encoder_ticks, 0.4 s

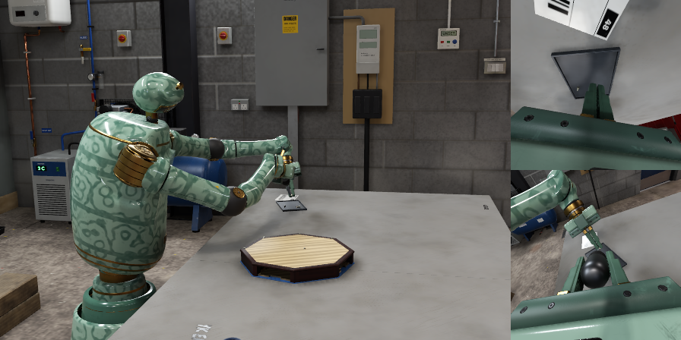R joints 77 -13 -61 66 72 -44 2, 581 285 913, 26 90 -36, 95 -30 -7, 36. L joints 81 54 -57 51 135 -105 106, 622 438 805, 14 -50 -85, 97 -10 22, 2. Torso joints 184. Base. Camera 417 -1952 1373, 3 98 -19, 100 -3 -2
2921,1904,1355,2802,2872,1545,2070,36,2971,2662,1403,2633,3581,858,3253,2,184,0,0,2048

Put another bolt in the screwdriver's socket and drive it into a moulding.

2920,1905,1356,2804,2871,1546,2070,26,2963,2680,1403,2678,3583,869,3273,0,184,0,0,2048
